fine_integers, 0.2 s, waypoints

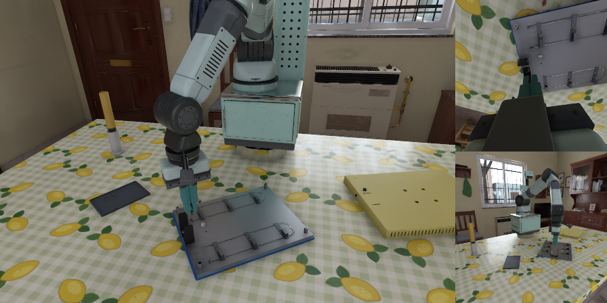R 506 -83 864, -1 1 -100, -60 80 1, 5. Camera 1001 154 1282, -85 -25 -46, -26 96 -4
50638,-8334,86359,9962,-29722,-129,458

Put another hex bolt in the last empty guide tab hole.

52658,-10417,85051,9953,-29750,-63,0
